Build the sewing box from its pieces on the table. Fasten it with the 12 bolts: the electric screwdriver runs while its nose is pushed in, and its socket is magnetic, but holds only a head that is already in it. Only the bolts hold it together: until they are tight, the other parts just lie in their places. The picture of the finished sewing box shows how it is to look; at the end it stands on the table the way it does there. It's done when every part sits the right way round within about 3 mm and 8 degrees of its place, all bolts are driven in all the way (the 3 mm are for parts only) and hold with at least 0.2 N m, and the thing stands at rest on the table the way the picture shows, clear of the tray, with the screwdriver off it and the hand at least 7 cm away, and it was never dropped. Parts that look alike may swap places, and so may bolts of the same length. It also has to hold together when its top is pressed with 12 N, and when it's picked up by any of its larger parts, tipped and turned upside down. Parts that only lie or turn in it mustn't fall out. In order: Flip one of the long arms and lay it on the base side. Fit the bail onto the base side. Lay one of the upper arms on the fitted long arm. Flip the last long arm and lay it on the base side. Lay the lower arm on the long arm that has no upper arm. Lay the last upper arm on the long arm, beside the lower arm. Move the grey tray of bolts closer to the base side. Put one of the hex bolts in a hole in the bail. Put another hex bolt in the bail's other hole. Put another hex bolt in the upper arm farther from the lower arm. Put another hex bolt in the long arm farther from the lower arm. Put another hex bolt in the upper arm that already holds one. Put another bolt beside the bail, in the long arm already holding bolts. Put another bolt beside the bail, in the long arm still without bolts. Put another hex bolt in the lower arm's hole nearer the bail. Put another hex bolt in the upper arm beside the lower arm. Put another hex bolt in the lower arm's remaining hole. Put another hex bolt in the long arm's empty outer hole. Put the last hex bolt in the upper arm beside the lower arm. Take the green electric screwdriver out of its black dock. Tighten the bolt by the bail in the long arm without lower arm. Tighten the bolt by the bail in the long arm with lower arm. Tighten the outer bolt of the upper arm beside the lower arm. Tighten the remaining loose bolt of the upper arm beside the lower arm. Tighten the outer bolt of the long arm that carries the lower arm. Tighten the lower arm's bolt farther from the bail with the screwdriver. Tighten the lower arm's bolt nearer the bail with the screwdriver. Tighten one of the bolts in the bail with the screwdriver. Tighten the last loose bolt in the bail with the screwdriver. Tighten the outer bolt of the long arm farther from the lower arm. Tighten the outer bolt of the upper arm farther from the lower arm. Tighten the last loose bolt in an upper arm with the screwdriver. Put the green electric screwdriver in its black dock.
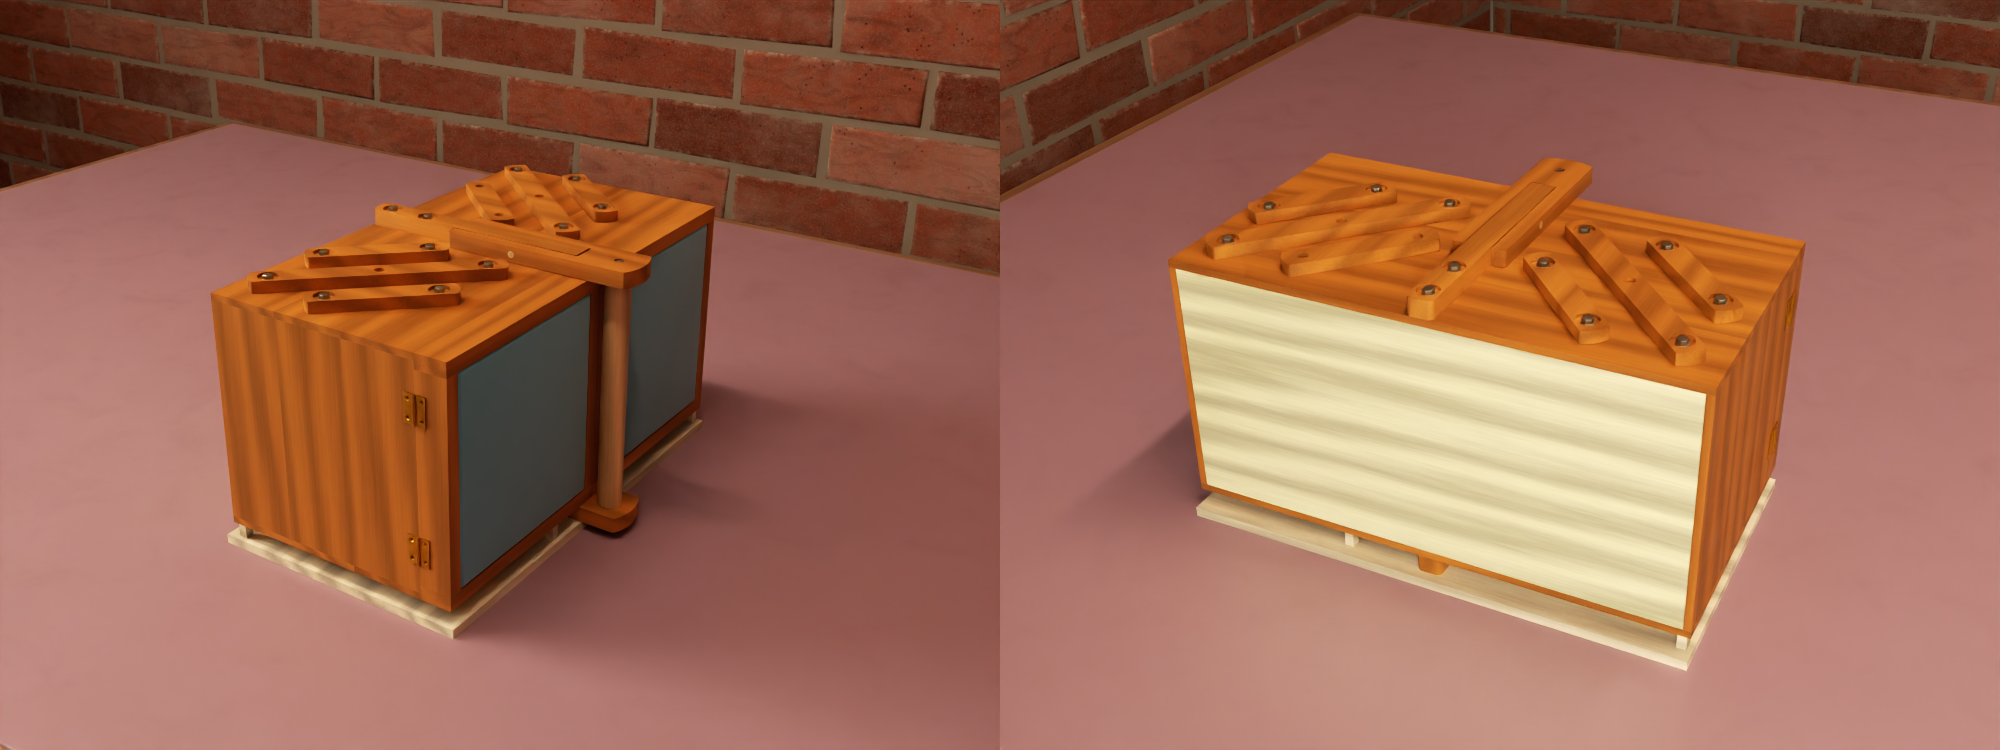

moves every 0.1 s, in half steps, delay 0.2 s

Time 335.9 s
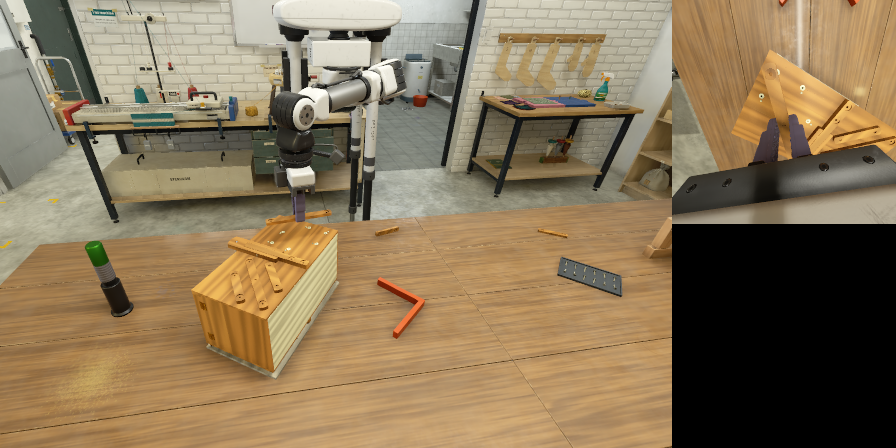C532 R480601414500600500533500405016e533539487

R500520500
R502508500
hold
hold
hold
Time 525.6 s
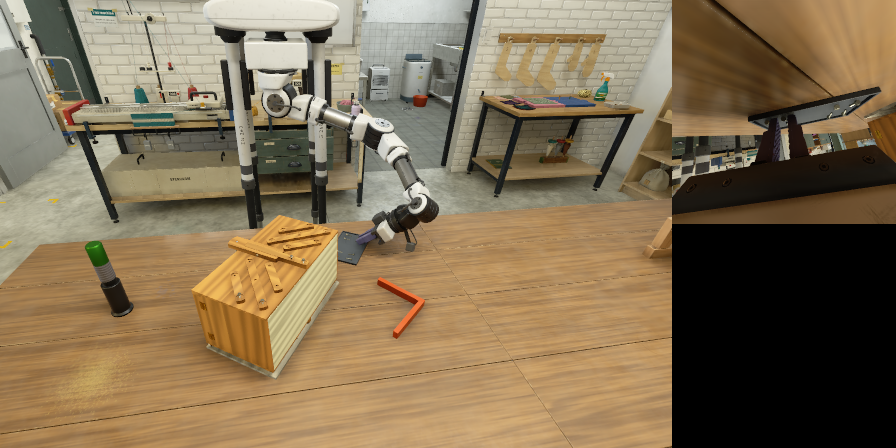C532 R519651468431567528462500407007e536588535

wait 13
R500500500
R500494498
R499476496e506482501
R493450491
R488428484
R485414479
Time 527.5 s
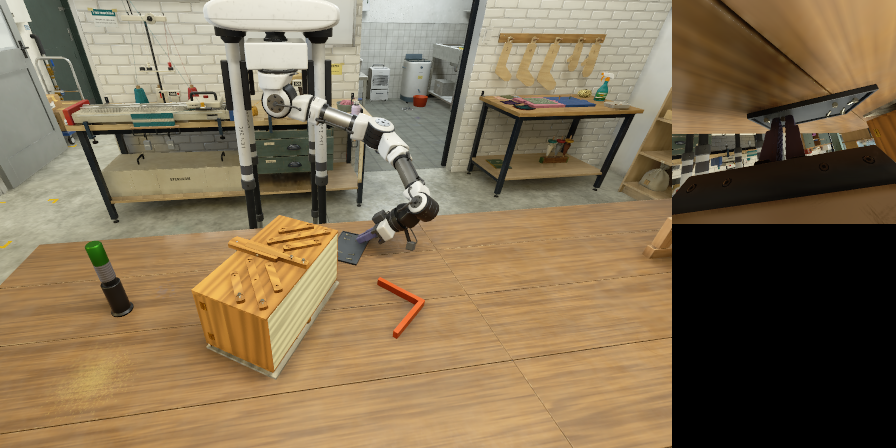C532 R519648467431567528462500407006e537585536

R478408472500500500500e504452488
R471408465499500496500
R466412458494500489500
R465416456488502484500
R463418452483502477500e497434483
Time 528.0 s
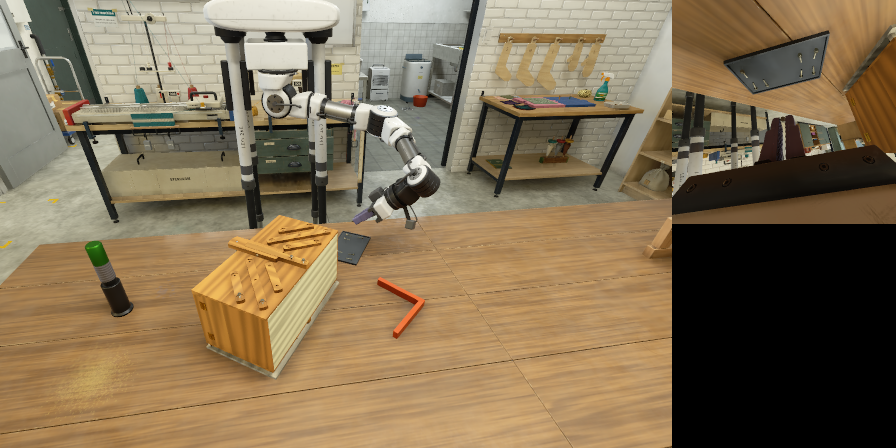C532 R513624460434570527462500407006e538573532

R460424447480502471500
R454430444477504468500
R449438441477504466500e483430469
R446440434477504464500
R444444430479504464500
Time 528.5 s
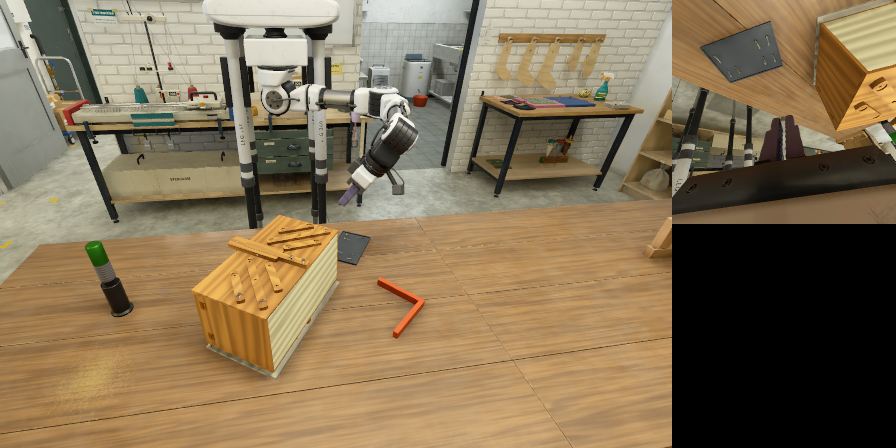C532 R502604446454587515459494409006e536555526

R445448428479506466500
R445456426479506466500e454438444
R441464424477506464500
R439470423478504462500e444462434
R438480421480504462500e441482428
